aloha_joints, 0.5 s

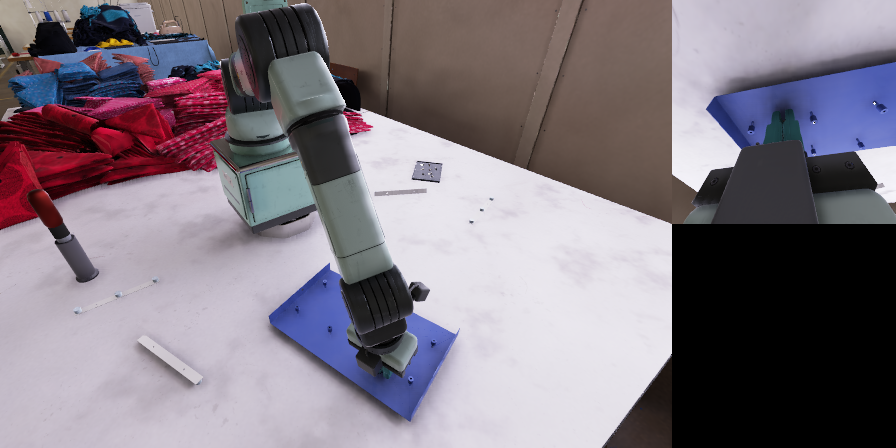R joints 13 67 6 78 8 42 55, 543 -72 26, -8 21 -97, -95 -32 0, 6. Camera 772 -308 553, -69 44 -58, 56 83 -3
[0.228, 1.176, 0.113, 1.360, 0.143, 0.730, 0.959, 0.07]

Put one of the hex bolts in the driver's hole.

[0.232, 1.177, 0.115, 1.364, 0.144, 0.726, 0.954, 0.23]
